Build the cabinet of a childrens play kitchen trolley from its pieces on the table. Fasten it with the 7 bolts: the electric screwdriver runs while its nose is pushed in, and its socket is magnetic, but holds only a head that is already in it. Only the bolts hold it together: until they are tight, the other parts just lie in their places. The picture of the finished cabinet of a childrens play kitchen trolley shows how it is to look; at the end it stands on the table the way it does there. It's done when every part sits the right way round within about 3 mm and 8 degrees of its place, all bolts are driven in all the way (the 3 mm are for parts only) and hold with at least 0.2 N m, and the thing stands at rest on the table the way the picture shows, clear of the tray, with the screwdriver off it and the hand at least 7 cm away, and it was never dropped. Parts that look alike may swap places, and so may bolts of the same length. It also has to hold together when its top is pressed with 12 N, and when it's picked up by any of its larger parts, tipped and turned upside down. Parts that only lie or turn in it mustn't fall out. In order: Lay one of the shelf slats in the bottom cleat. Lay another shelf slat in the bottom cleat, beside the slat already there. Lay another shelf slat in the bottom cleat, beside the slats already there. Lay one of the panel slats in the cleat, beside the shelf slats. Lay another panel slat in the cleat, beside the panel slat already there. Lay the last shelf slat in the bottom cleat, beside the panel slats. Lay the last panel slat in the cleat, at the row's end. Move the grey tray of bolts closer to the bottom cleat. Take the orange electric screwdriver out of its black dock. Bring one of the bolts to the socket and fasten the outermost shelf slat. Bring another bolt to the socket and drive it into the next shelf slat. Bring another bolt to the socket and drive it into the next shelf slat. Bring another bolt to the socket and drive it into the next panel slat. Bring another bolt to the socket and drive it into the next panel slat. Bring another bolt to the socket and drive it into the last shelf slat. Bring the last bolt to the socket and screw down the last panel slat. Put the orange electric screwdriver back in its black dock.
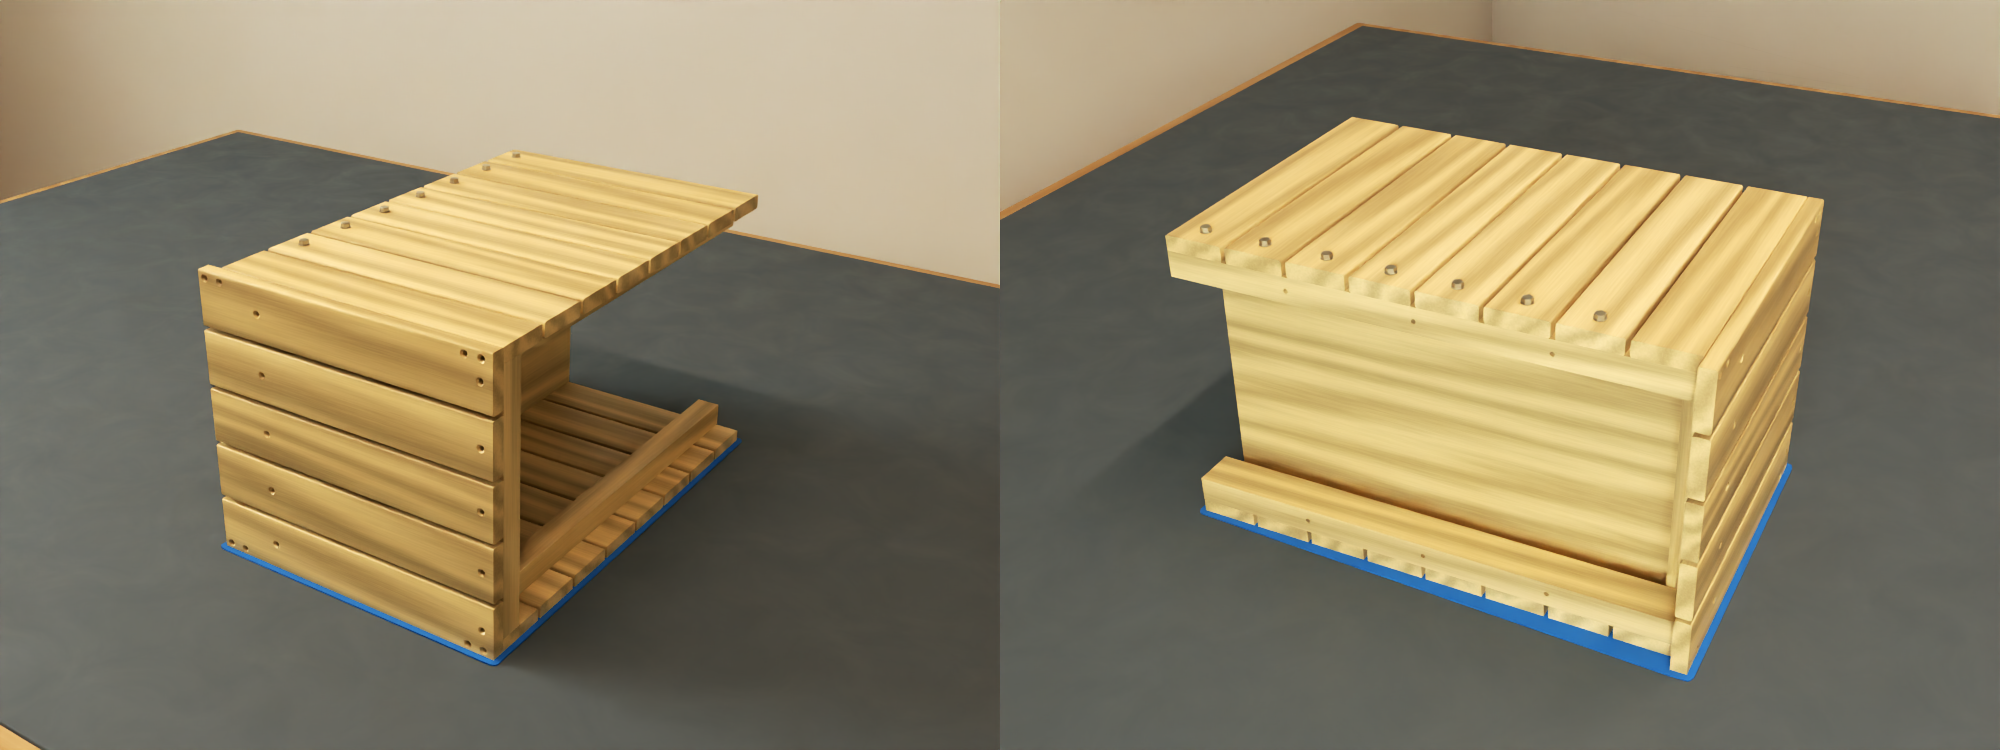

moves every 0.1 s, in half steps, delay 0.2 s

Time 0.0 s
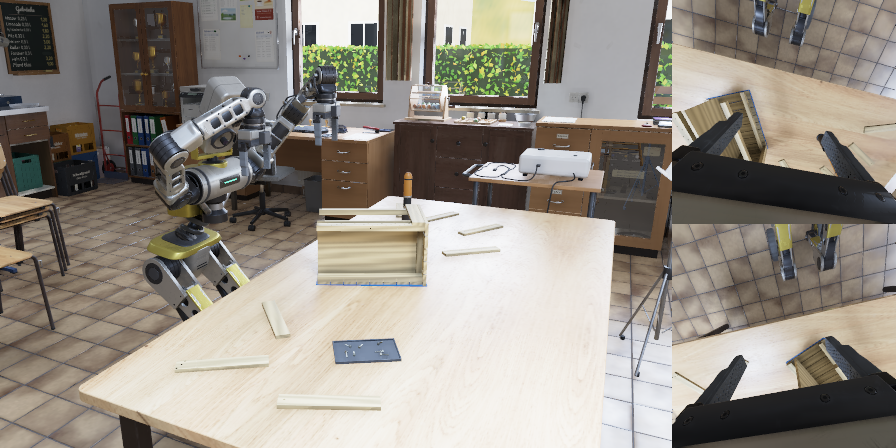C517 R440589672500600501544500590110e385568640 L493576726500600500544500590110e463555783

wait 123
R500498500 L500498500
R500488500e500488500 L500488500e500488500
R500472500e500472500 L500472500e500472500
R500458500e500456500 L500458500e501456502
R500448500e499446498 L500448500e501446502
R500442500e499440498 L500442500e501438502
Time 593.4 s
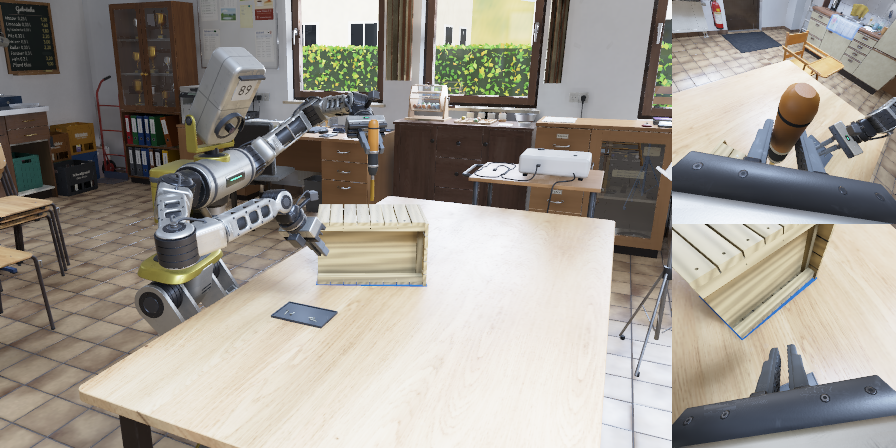C517 R490633605548578540579482441008e417598529 L527566636520551417403499476030e482552744

R435566436461482536500 L483458501
R436564438463480537500 L487466501
R440558443466482533500 L492474501
R450548451471486529500 L494482500
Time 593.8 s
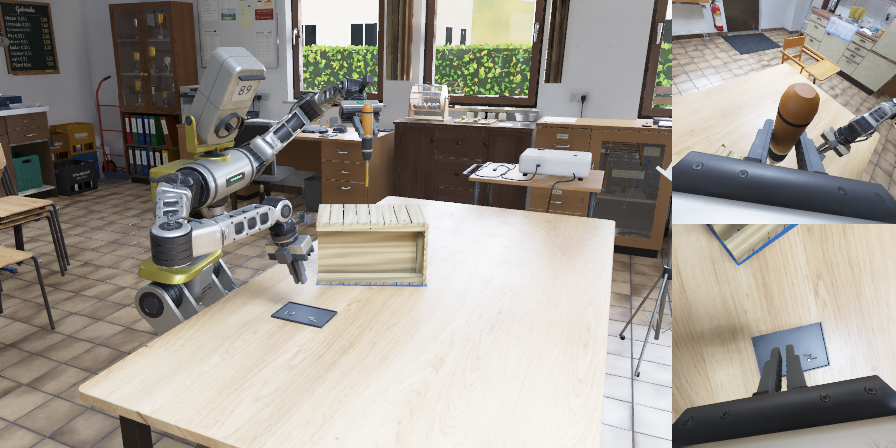C517 R476648591521596518590488458008e415597529 L523556636520551417403499476030e480548743

R464532465481490521500
R478518479488492513500
hold
R497502499 L501498502
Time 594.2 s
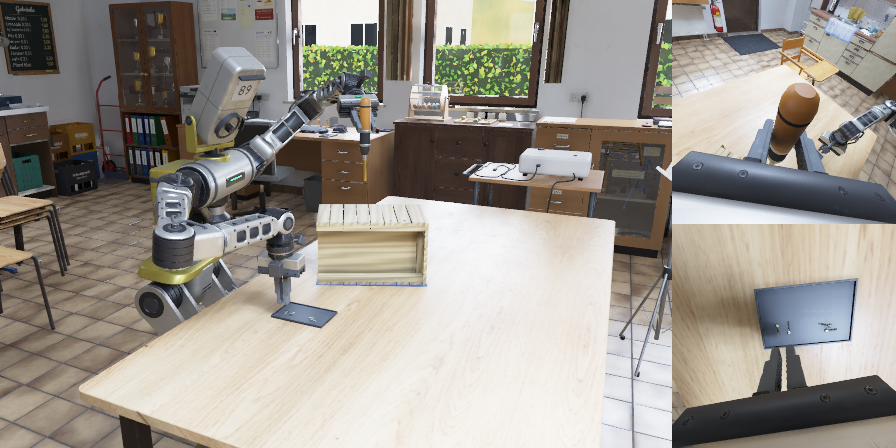C517 R466657582502600502595499469008e415599529 L522553636520551417403499476030e479546743

hold
hold
hold
hold
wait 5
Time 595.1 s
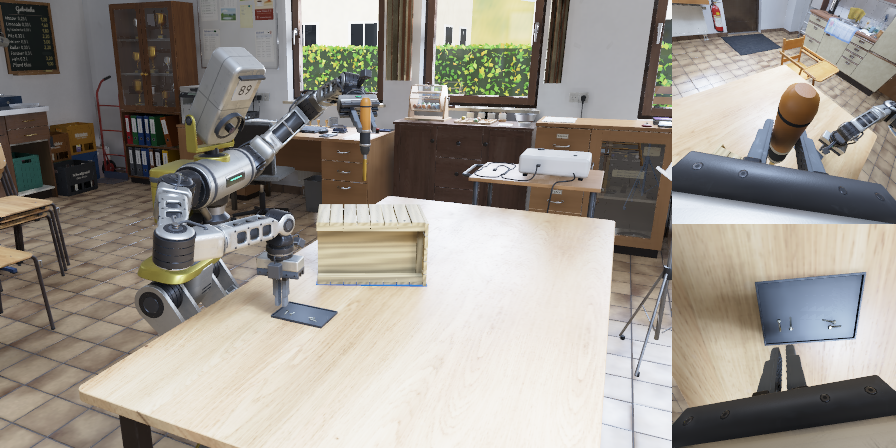C517 R465657581500600501595500470008e416599529 L522553636521551417403499476030e479546743

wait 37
R503502507500502500500
R504506516500506500504e517498504
R507514527500510500500
R512520539500512500500
R512526539500510500500
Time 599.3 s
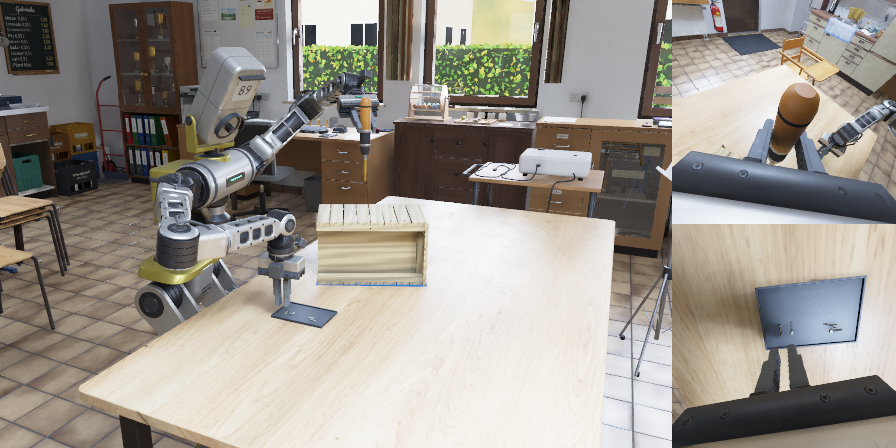C517 R466658584500600500594500467012e417599530 L522553636521551417403499476030e479546743

R511526532500510500500
R508522518
R504516509499502498504
R501510502
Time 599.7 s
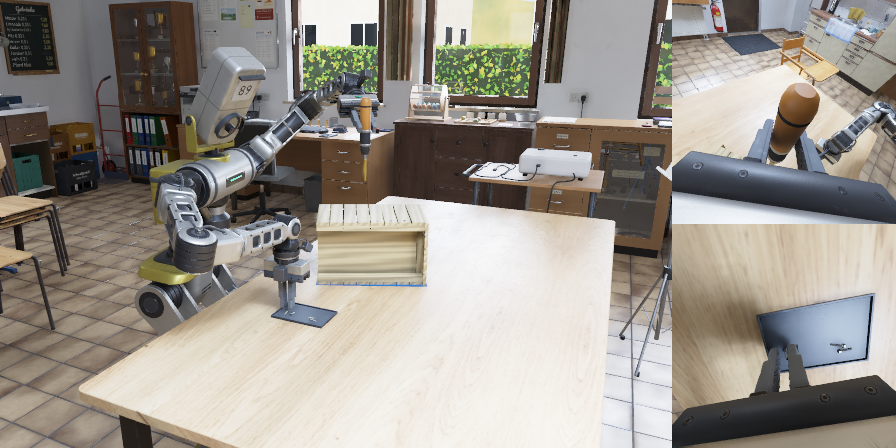C517 R468664591500600500591500460012e425602533 L522553636521551417403499476030e479546743

R498506501
R497504499500500500497
hold
R500500500
